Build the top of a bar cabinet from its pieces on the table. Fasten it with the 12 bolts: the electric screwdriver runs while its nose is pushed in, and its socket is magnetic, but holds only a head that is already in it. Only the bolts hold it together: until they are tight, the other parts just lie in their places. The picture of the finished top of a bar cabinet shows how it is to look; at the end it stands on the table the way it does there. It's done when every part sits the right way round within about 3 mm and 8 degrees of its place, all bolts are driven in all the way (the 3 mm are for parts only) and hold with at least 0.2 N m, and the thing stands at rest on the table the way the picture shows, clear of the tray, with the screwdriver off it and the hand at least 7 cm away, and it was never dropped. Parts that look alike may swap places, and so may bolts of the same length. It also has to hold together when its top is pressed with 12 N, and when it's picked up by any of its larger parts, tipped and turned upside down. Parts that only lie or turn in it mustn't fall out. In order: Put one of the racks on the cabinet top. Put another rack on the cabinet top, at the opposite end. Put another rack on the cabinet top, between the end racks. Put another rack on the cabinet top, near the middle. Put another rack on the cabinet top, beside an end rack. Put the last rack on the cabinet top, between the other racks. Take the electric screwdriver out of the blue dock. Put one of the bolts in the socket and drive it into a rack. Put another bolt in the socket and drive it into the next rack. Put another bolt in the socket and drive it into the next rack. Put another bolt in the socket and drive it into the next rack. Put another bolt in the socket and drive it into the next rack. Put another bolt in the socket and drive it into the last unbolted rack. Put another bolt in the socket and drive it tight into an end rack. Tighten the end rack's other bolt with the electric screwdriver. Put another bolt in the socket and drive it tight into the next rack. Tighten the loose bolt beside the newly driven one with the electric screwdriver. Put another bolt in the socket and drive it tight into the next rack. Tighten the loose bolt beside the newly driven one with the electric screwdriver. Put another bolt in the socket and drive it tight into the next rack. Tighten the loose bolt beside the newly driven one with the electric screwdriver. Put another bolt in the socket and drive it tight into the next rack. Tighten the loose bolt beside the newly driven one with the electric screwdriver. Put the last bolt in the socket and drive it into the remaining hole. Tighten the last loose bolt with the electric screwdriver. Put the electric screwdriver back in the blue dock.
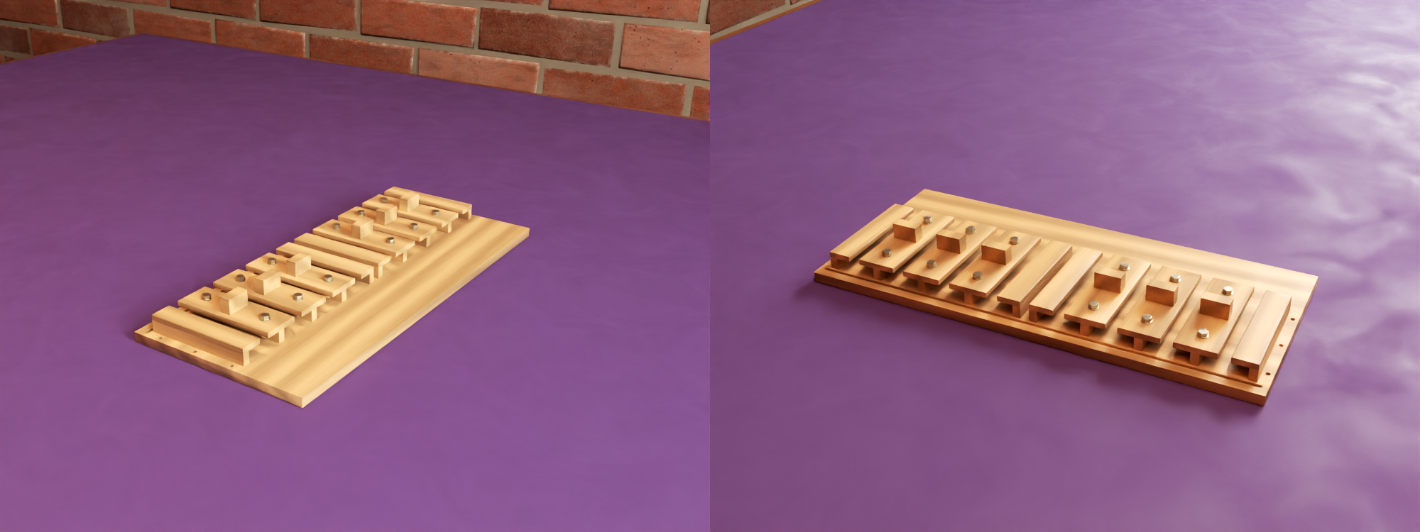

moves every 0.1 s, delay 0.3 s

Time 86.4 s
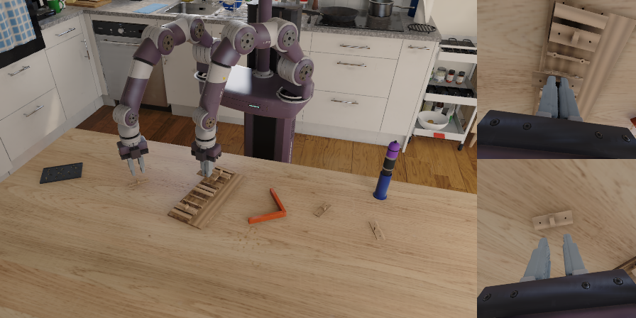C536 R407704515501600500589499545024e434597556 L472706513499600500587501451007e501587532

hold
hold
hold
hold
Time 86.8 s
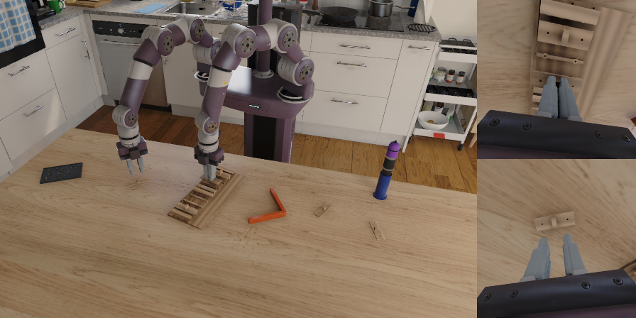C536 R407704516500600499589500545024e434596557 L474708512500600500587500450007e501588531

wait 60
R501500500
R500504502 L501502500
R499509505 L501505500
R497515508 L501508500
R495520509 L501509500500499500500
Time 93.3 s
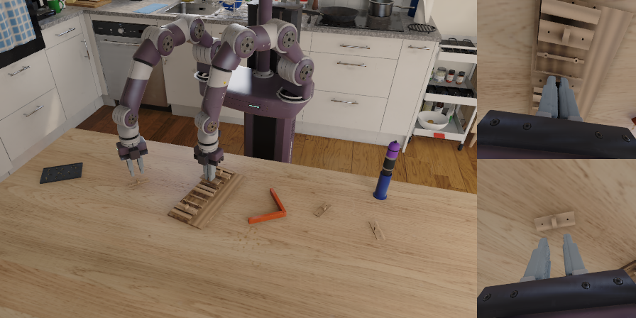C536 R407704515500600499589500545024e433597556 L474708512500600500587500450007e501589531

R497522508 L500509500
R499519504 L500506500
R500513502 L501504500
R501508501 L501502500
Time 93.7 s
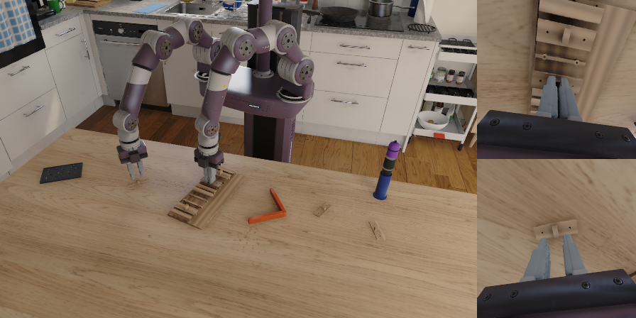C536 R405711518500600500589500545024e431602556 L474711511500600500587500451007e500592530

R501503501 L501502501
hold
hold
R500499500500500501476
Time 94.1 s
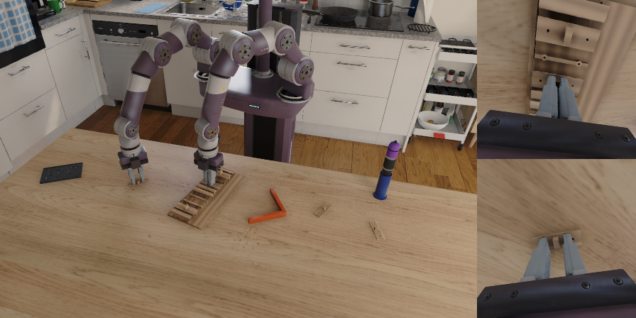C536 R405717519500600500589500545024e430606555 L474713511500600500587500451007e499593529

hold
R501499500500500500500
hold
hold
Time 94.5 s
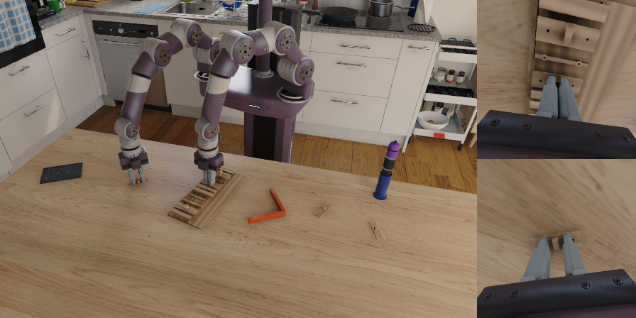C536 R405717519499600500589501545007e430606555 L474713511500600500587500451007e499593529

hold
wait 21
R501494501 L501501501
R501488501 L502499501500501500500
R504480500500502500500 L502500501
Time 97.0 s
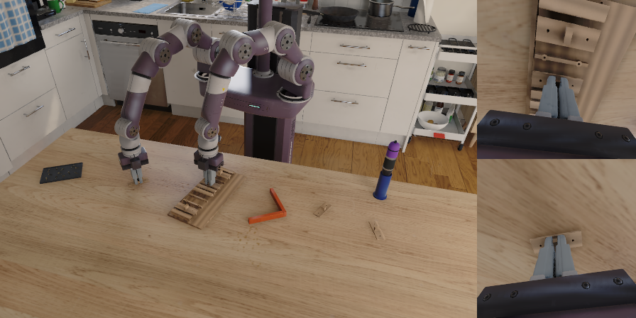C536 R405717519500600500589500545007e430606555 L474713511500600500587500451007e499593529

R509474498500504500500 L502501501
R510479497500504500500 L501502501
R507490498500503500500
R505498498500502500500 L501501501
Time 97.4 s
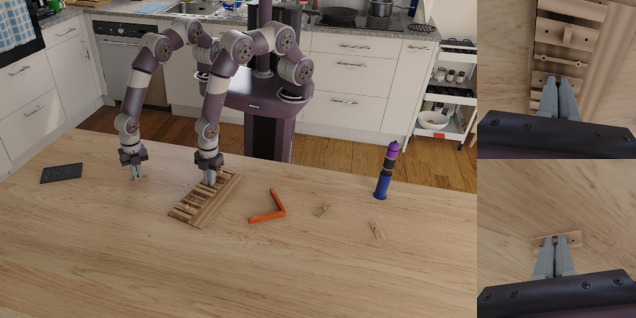C536 R407710519500600499590501543007e432599557 L474713511500600500587500450007e499593529

R505499498500503500500
R507498497500504500500 L501500501
R509496497500504500500 L501500501500500500515
R511496496500505500500 L501500501500500500511
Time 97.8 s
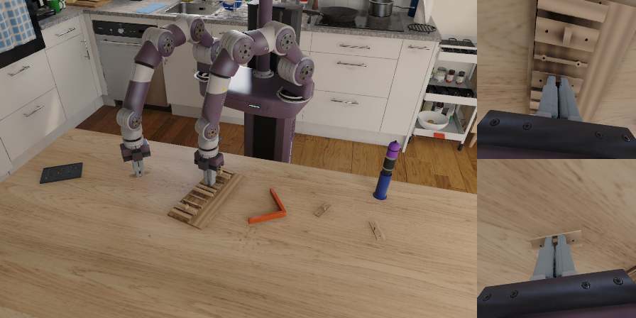C536 R409708518499600499592501539007e434597556 L474713511500600500587500450007e499593529

R512495495500506499500
R514495494500507499500 L501499501
R517495493500508500500
R520496492500510500500 L501495501
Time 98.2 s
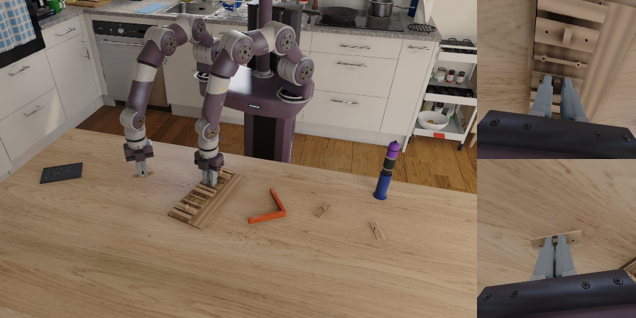C536 R413706516500600499595500532007e436596556 L474713512500600500587500450018e499593530

R523497491500511500500 L501490501500500500506
R525498491500512500500 L506483499500498500500
R526499490500513500500 L513479496500495500500
R527498489500514500500 L524481492500491499500
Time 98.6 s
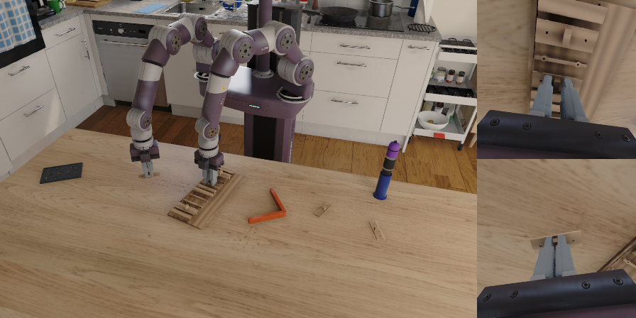C536 R421705512500600500598500518007e441595554 L474711512500600500587500450024e500591530

R529496488500515500500 L536487488501486499500
R532496487499516499500 L546493485501481499500
R534497485499517499500 L552496484501479498500
R535499485500518500500 L554496484502478498500
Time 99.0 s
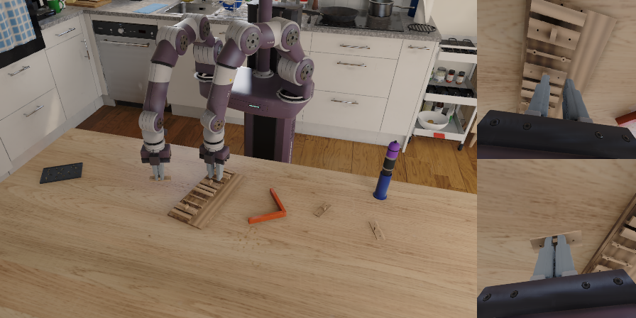C536 R432704508499600500600501497007e448595551 L483704508500600500592500462024e507584528

R536499486500518500500 L555497485502478498500
R537500486500517499500 L554497485502478497500
R537499485499517499500 L552497484502478497500
R533502487499514500500 L551497484501479498500
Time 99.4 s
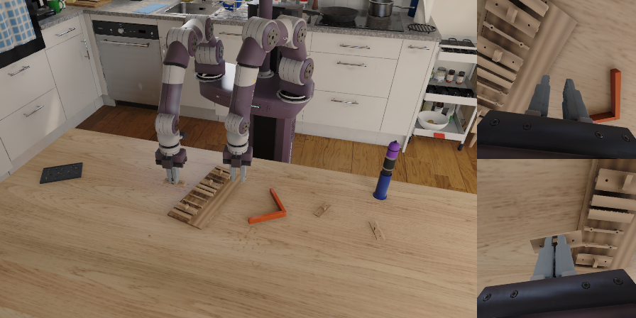C536 R447704501499600500596501472007e457595548 L505702501501600503600499492024e520580521

R527506489499510500500 L552497485500479498500
R520508493500506499500 L552497485500478498500
R512507495 L552497485499478499500
R506505498 L553497484498478499500
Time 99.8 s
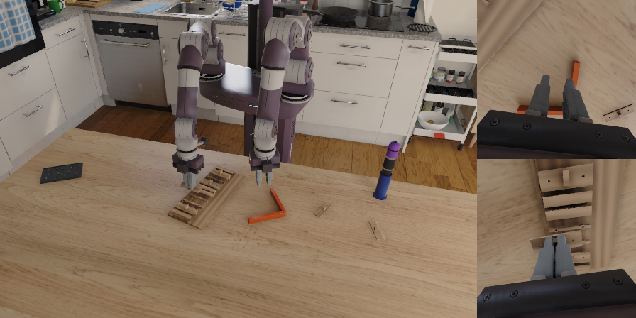C536 R461705495499600500588501453007e465599544 L527701495501600506597498523024e535579515

L554497484497478498500
L553498484497479498500
L552499484496480499500
L547502485496483499500
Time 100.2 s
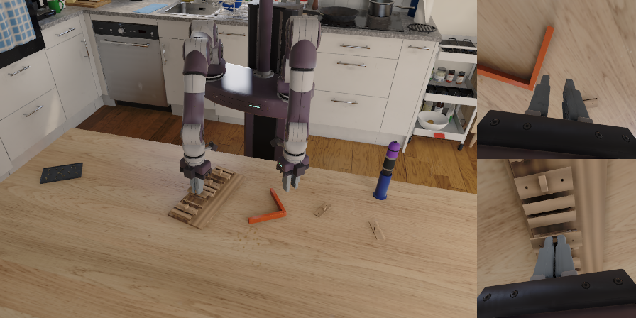C536 R464708493500600500587500451007e467601543 L549700488499600505585498553024e550578512

L541506487497487498500
L530509491499492498500
L519509494499496499500
L509506498
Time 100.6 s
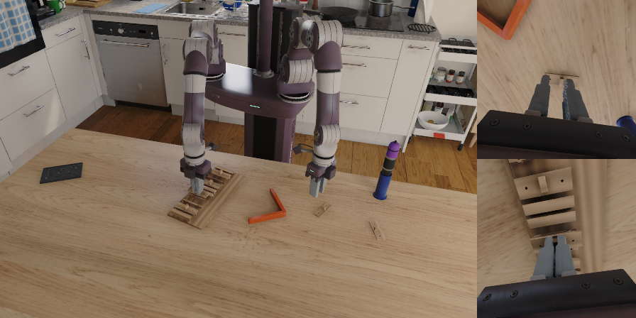C536 R464707494500600500587500451007e467601543 L569702481499600500570500572024e563581511

hold
hold
hold
hold
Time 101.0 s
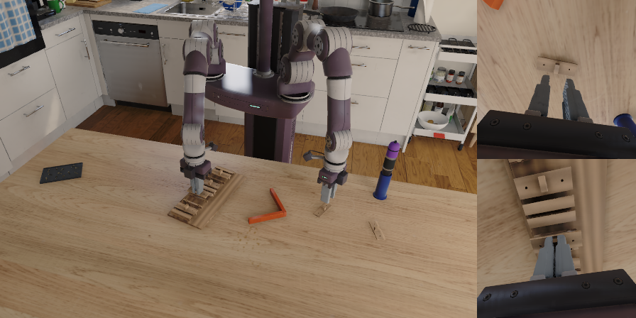C536 R464708494500600500587500451007e467601543 L574704480500600500567501574024e567584509

hold
hold
L500499501
hold
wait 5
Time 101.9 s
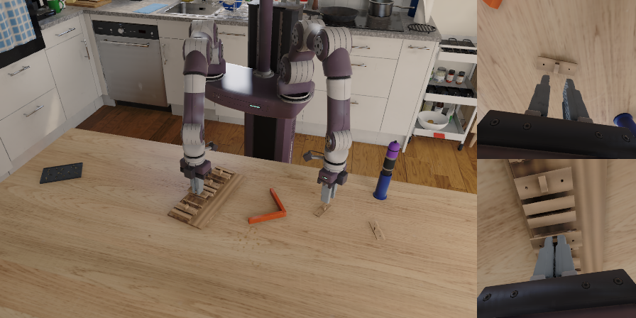C536 R464708494500600500587500451007e467601543 L574704480500600499567500574024e567584509

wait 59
R500501501 L499502502
R500504502 L498506503
R499507502500501500500 L496513504500501500500
R499510502 L495519504
R499510503 L495521504
R500508503 L497519504
R500505502 L499514503
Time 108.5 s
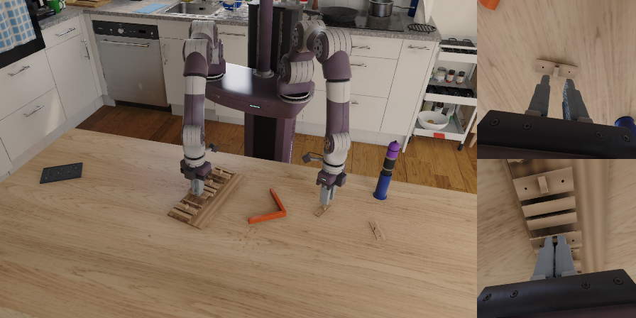C536 R464710494500600500587500450007e467604542 L573709480500600500568500574024e567588507

R500503501 L499508502
L499503501
hold
L500499501
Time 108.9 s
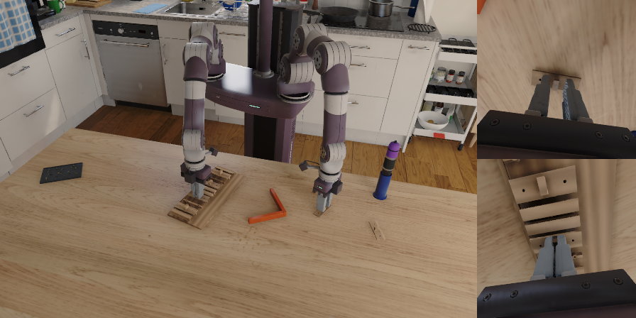C536 R464713494500600500587500450007e467605542 L572716481500600500568500574024e567593505

L500499501500501500476
hold
hold
hold
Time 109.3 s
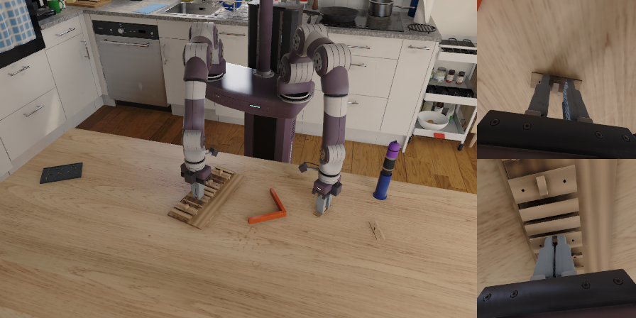C536 R464713494500600500587500450007e467605542 L572717481500600500568500574021e567594504

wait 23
L500495501
R498500501 L500488501
L497481503500501500500
L491476505501503500500
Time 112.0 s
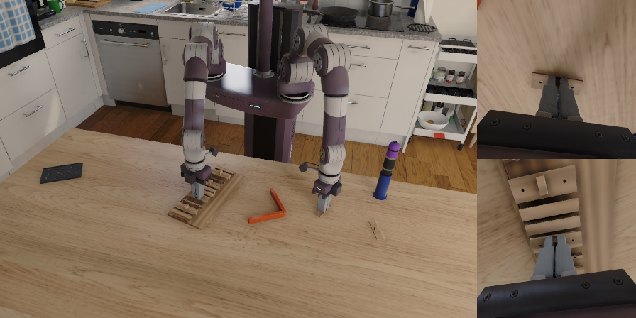C536 R464713494500600500587500450007e467605542 L572717481500600500568500573007e567593505

R499501502 L481476508502508500500
L469483513504513500500
R500501502500500500514 L459491518506517500500
R500501501500500500511 L451495521506520501500
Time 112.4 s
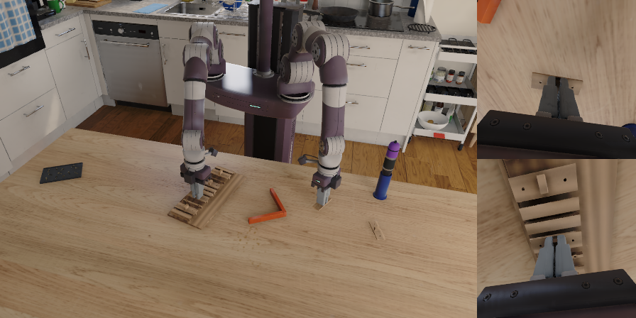C536 R464713494500600500587500450007e466605542 L568708483500600501572500569007e563585508

L449497522506522501500e465498506
L449498522505523501500
R500497501 L449499521504523501500
R500492501 L449499520503522502500
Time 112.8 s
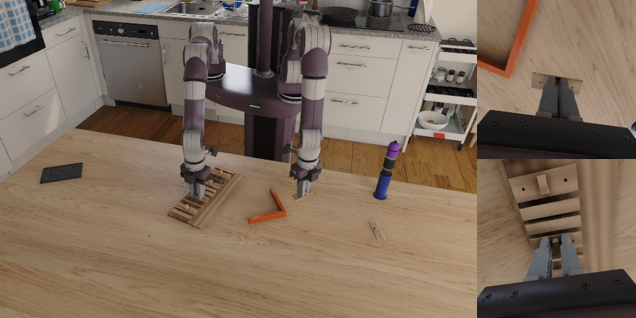C536 R464713494500600500587500450018e467606542 L549705490502600508588494547007e549582510

R497485504500500500500 L449499521502522502500
R493479509 L448497522501522502500
R486478517 L448497523499522502500
R477482526 L449497523499522502500
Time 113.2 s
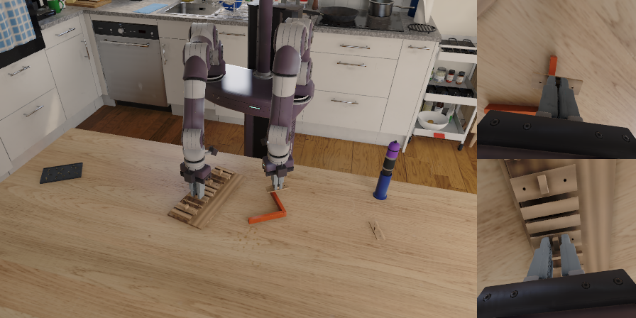C536 R464711494500600500587500450018e466603543 L528705498505599511599493516007e533582514

R470488535 L449498522498523503500
R467492540 L449497521498523504500
R466493542 L450497521497522505500
R465493543 L452498521497520506500
